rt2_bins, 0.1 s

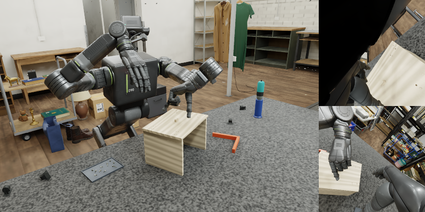R 473 -195 339, 0 0 -100, 100 0 0, 96, tips 15 -12 123, 21 106 124, 4 106 125, -13 107 122, -28 104 102. L 543 -70 214, 9 -42 -90, 93 36 -8, 71, tips 15 12 123, 15 -105 124, 6 -44 74, -10 -40 66, -21 -39 60. Base. Camera 1287 -656 600, -77 52 -35, 57 82 -4

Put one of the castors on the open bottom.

0 128 128 128 128 128 128 0 128 128 128 128 128 128 128 128 128 128 128 128 128 128 128 128 128 129 128 128 128 100 128 121 129 128 132 129 128 128 128 128 128 127 128 128 128 128 128 128
